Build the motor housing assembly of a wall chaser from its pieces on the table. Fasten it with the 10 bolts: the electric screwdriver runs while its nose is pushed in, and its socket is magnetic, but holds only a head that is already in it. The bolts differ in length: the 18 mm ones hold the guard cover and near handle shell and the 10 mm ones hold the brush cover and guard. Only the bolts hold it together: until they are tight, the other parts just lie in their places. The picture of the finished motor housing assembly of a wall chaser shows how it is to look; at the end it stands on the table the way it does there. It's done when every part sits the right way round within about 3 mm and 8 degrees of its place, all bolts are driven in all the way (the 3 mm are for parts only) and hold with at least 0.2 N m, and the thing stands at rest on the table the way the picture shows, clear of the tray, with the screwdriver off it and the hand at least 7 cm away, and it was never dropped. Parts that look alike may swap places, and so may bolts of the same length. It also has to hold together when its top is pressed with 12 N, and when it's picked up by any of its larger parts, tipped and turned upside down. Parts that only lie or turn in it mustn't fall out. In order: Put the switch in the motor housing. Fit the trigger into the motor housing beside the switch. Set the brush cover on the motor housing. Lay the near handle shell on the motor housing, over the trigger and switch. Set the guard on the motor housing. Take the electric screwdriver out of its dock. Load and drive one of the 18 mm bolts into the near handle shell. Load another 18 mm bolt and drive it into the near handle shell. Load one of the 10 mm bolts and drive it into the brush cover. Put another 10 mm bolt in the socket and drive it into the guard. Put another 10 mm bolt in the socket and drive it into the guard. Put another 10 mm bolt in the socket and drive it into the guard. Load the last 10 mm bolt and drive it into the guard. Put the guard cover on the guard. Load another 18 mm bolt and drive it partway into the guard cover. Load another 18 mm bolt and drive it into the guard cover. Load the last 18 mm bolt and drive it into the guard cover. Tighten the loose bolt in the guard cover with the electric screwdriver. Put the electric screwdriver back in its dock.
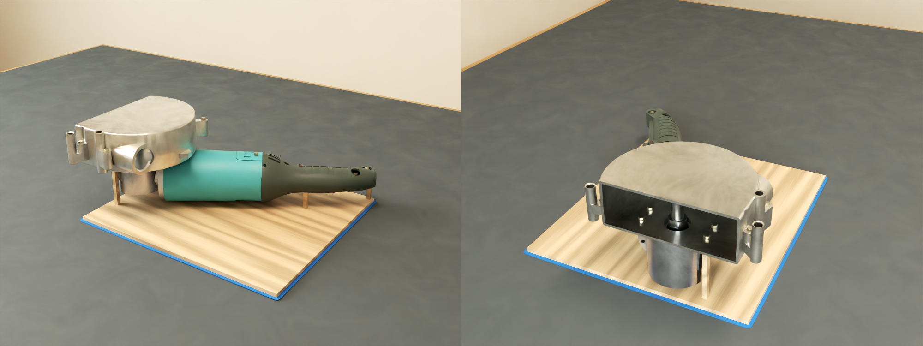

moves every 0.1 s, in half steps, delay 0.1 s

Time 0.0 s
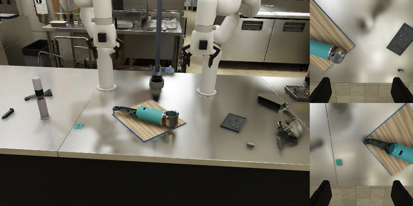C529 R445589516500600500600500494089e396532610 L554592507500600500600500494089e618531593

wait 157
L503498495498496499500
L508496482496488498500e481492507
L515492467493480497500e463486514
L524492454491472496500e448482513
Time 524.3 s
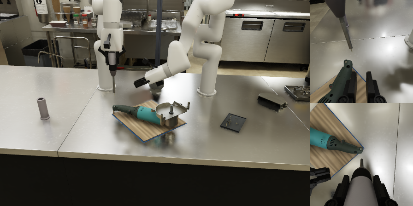C529 R453597523499598482400500507038e427534637 L485627532414551500508513599015e584526593

R519524482 L598490470489504473500
R509522491 L602492470488504470500
R501516498 L599492473489506471500
R500508500 L601494472489506471500
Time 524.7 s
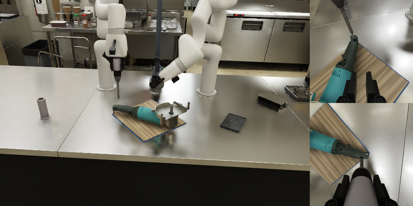C529 R456603520499598482400500506038e427532633 L506625526426567497514519597015e590527606

L600500474490506469500e501510545
L600502474490506469500
L600504476492506470500
L600510474492508470500
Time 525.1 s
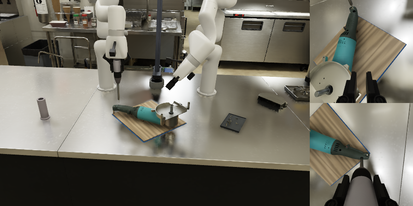C529 R457604520499598482400501506038e427532633 L528625520441581494522523595015e590529614

L599512473492508470500
L601518472494508471500
L601520472494508471500
L599524473494508471500
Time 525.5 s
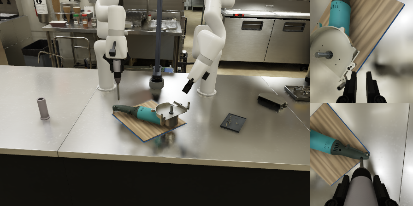C529 R456604520499598482400501506038e427532633 L549628515459591492531522592015e588529614

L599526473494508471500
L599530471495508469500
L599530471495508469500
L596530474496508470500e484494464
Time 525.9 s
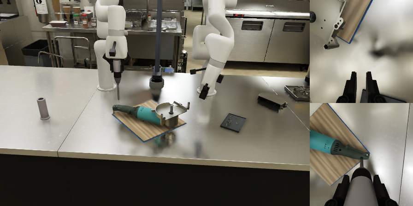C529 R456604520499598482400501506038e427532633 L569634509478597490541519589015e586527609

L598530475496508470500
L596532474496508470500
L595536476496508470500
L593540475497508472500
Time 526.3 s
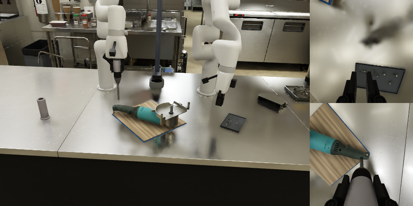C529 R456604520499598482400501506038e427532634 L590640504498599488549511586015e585526600

L589540475497508472500
L582544476498508475500
L561544482499506479500
L545544488498504486500
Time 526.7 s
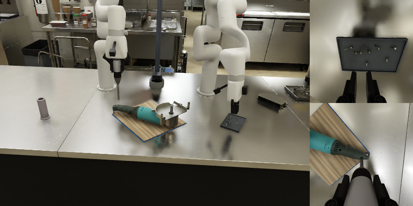C529 R456604520499598481400501506038e427532634 L607649499515598487555503583015e589526587

L524538491500502491500
L512530493
L504518495
L503510499498500499500
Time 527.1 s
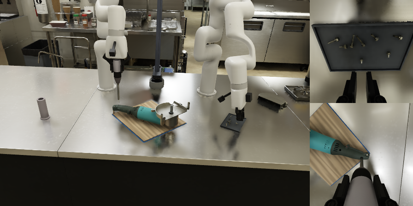C529 R456604520499598482400501506038e427532633 L612656498520597487556500583015e593527579

hold
hold
hold
hold
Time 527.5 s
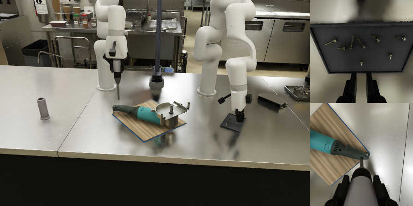C529 R456604520499598482400501506038e427532633 L612657498520597486556500583015e593527579

hold
hold
hold
hold
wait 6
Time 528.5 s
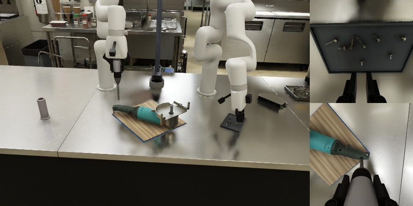C529 R456604520499598482400501506038e427532633 L612657498520597486556500583015e593527579

hold
hold
hold
hold
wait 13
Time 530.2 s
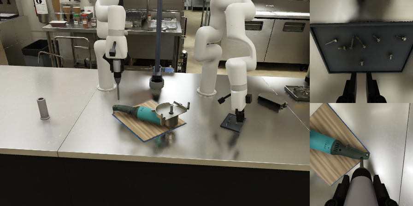C529 R456604520499598482400501506038e427532633 L612657498520597486556500583015e593527579

hold
hold
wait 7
R500500500
hold
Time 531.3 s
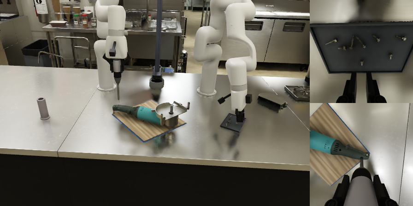C529 R456604520499598481400501506038e427532633 L612657498520597486556500583015e593527579

R500502500
R500504500
R500506500
R500508500
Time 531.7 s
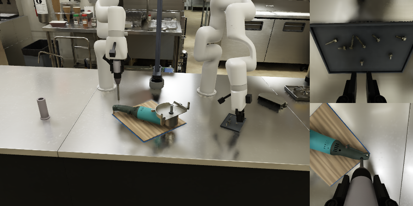C529 R456605520499598482400501506038e427532633 L612657498520597486556500583015e593527579

R500508500
R500510500
R502506501
R502506501
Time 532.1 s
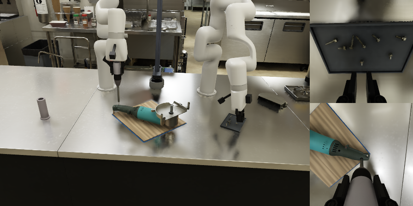C529 R456607520499598482400501506038e428532633 L612657498520597486556500583015e593527579

R500506500
R500504500
R500504500
R500502500
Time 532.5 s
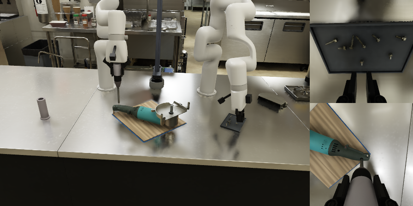C529 R457609520499598482400501506038e428532632 L612657498520597486556500583015e593527579

R500506500
R500506500
R500506500
R500508500
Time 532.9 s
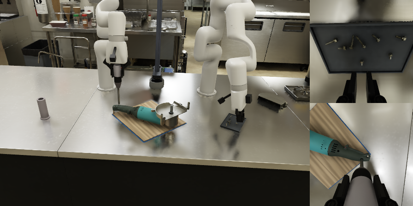C529 R457610520499598482400501506038e428532632 L612657498520597486556500583015e593527579

R500510500
R500510500
R500498500
hold
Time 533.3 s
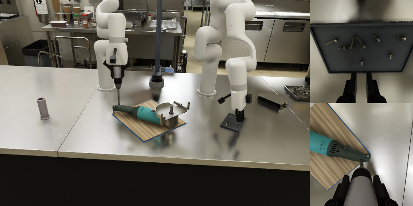C529 R457611520499598482400500506038e428531631 L612657498520597486556500583015e593527579

hold
R500498500
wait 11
R500500500
R500504500
R499508502
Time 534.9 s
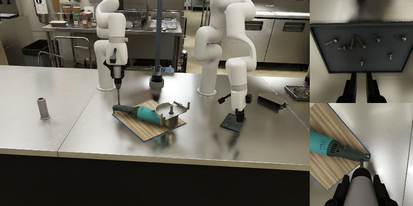C529 R457611520500598482400501506038e428531632 L612657498520597486556500583015e593527579

R499510502
R499510502
R499510502
hold
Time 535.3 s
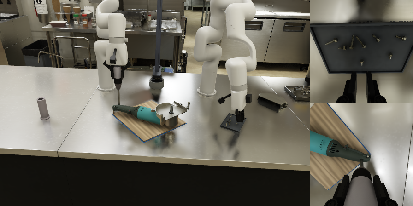C529 R457612520499598482400500506038e428531631 L612657498520597486556500583015e593527579

R498510504
R498510504
hold
hold
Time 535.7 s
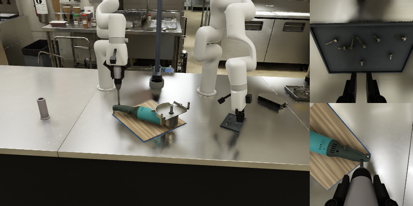C529 R457612520500598481400501506038e428531632 L612657498520597486556500583015e593527579

R499512502
hold
hold
R498510504
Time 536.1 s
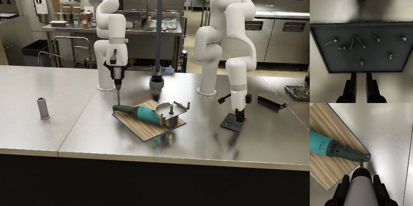C529 R457613520499598482400500506038e428531632 L612657498520597486556500583015e593527579

hold
R498512504
hold
hold
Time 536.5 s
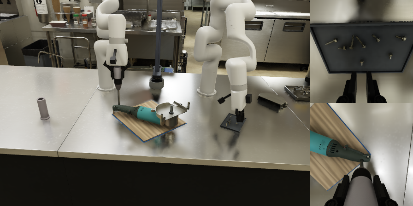C529 R457613520499598481400501506038e428531632 L612657498520597486556500583015e593527579

hold
R499512502
hold
hold
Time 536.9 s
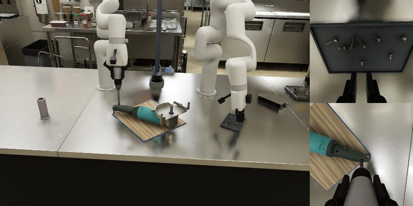C529 R457613520499598482400500506038e428531631 L612657498520597486556500583015e593527579

hold
R498512504
hold
hold
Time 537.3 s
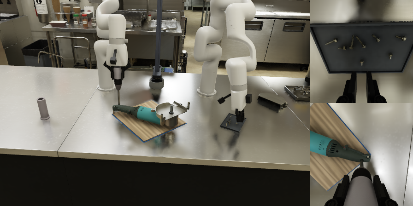C529 R457613520499598481400500506038e428531632 L612657498520597486556500583015e593527579

hold
hold
R499512502
hold
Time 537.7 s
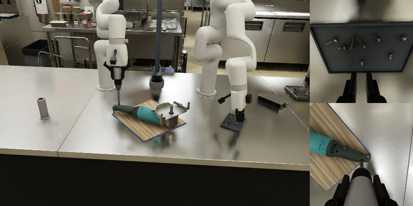C529 R457613520499598481400500506038e428531632 L612657498520597486556500583015e593527579

hold
hold
R498512504
hold
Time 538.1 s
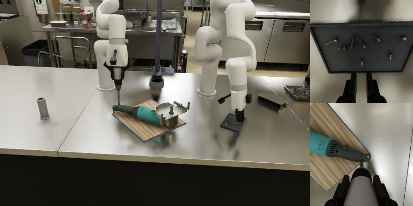C529 R457613520499598482400500506038e428531631 L612657498520597486556500583015e593527579

hold
hold
hold
R499512502
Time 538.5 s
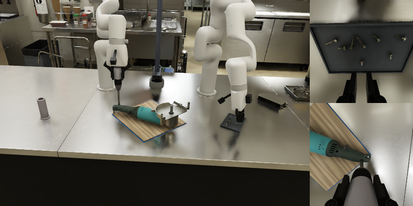C529 R457613520499598481400500506038e428531632 L612657498520597486556500583015e593527579

hold
hold
R498512504
hold
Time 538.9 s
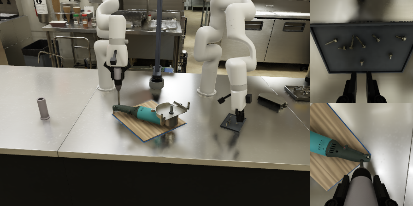C529 R457614520499598482400500506038e428531631 L612657498520597486556500583015e593527579

hold
hold
hold
hold
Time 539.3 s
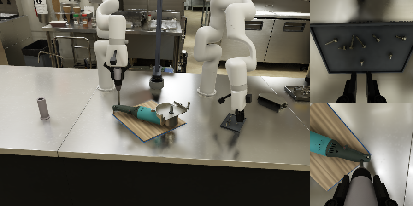C529 R457614520499598481400500506038e428531631 L612657498520597486556500583015e593527579

R499512502
hold
hold
R498512504
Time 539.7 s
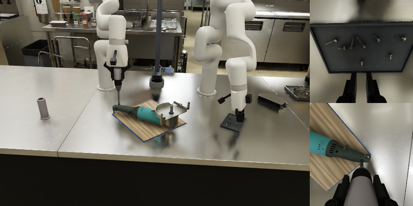C529 R457614520499598482400500506038e428531631 L612657498520597486556500583015e593527579

hold
hold
hold
hold
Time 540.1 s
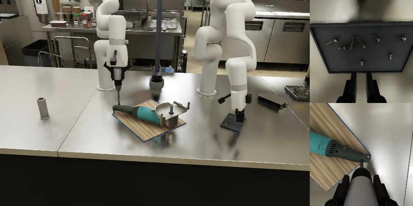C529 R457614520499598481400500506038e428531631 L612657498520597486556500583015e593527579

hold
hold
hold
hold
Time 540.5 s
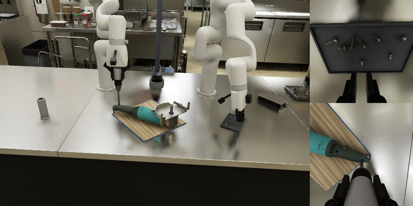C529 R457614520499598481400500506038e428531631 L612657498520597486556500583015e593527579

Re482496492
hold
hold
hold
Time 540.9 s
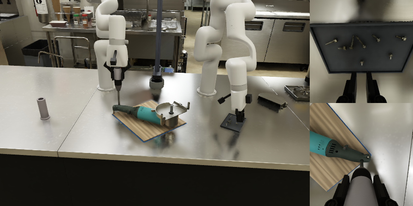C529 R457614520499598481400500506038e425531631 L612657498520597486556500583015e593527579

hold
hold
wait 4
R498510504
R498506504
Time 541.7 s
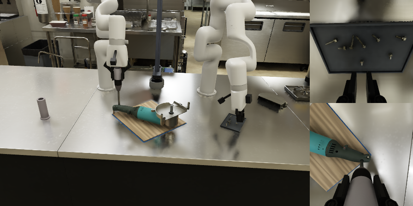C529 R457614520499598481400500506038e425531631 L612657498520597486556500583015e593527579

R499504502
R499500502
R499494502
R498488504
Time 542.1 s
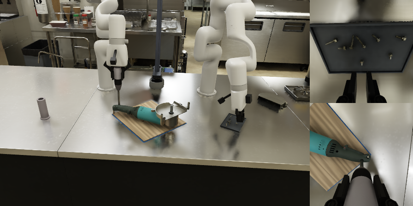C529 R457613520499598481400501506038e425531631 L612657498520597486556500583015e593527579

R499480502
R500470500
R501470498
R500476500
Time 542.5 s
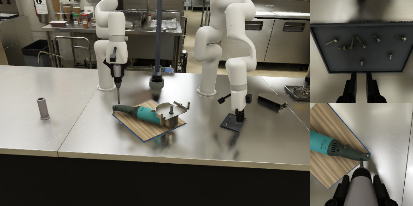C529 R456609520499598482400501506038e425531632 L612657498520597486556500583015e593527579

R500480500
R500484500
R500492500
hold
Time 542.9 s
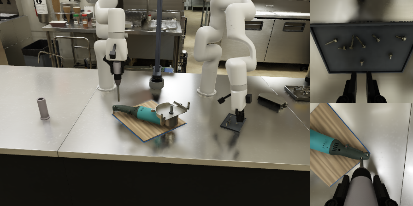C529 R456606520499598482400501506038e425532633 L612657498520597486556500583015e593527579

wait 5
R500496500
hold
hold
R500498500
hold
hold
hold
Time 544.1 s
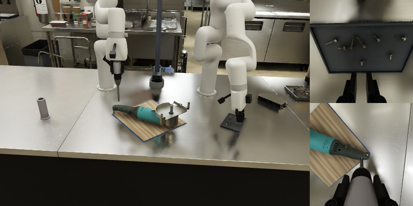C529 R456606520499598482400501506038e425532633 L612657498520597486556500583015e593527579

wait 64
L500502500
L500504500500500500496
L500506500
L500506500
L502508501500500500506
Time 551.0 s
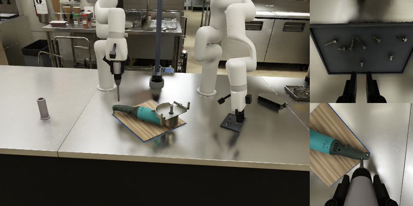C529 R456606520499598482400501506038e425532633 L612658498520597486556500583015e594528578

L502510501
L502510501
L500510500
L501510498
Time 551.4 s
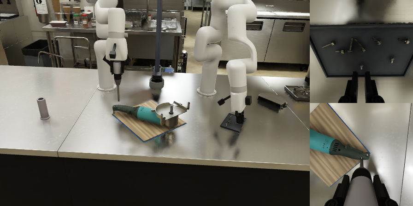C529 R456606520499598482400501506038e425532633 L613660498520597486556500583011e595528576

L500508500
L500506500
L498506499
L500506500
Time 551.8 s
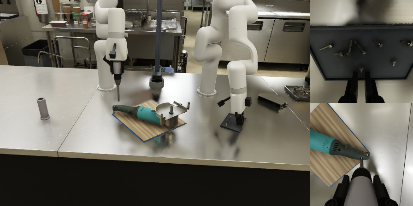C529 R456606520499598482400501506038e425532633 L613661498520597486556500583011e596529574

L500504500
L500504500
L500504500
L500504500
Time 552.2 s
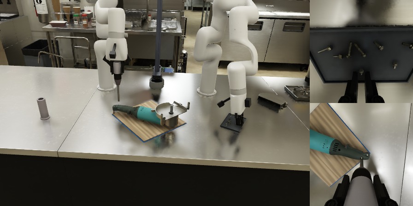C529 R456606520499598482400501506038e425532633 L613662498520597486556500583011e596529574

L500500500
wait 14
L500502500
L500502500500500500495
L500502500500500500494
L500502500500500500495
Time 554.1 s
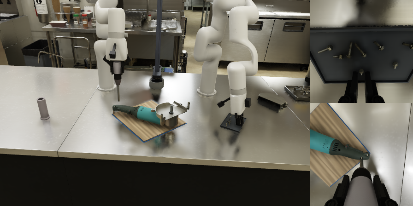C529 R456606520499598482400501506038e425532633 L613662498520597486556500583008e596529574

L500502500500500500495
hold
hold
hold
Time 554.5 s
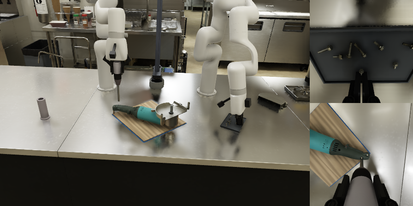C529 R456606520499598482400501506038e425532633 L613662498520597486556500583002e596529574

hold
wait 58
R508496502 L500498500
R519494502500498500500 L500492500
R541492506500496500500 L499484502501500503500
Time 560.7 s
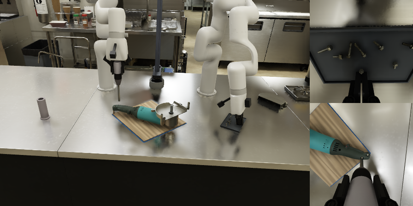C529 R458606521500598482400501505038e425532632 L613662498520597486556500583002e596529574

R559490510500494500500 L496478505500498504500
R580488513500492500500 L489478510502494510500
R595490513500492500500 L482480516503492517500
R605492516500490500500 L477482520505488522500
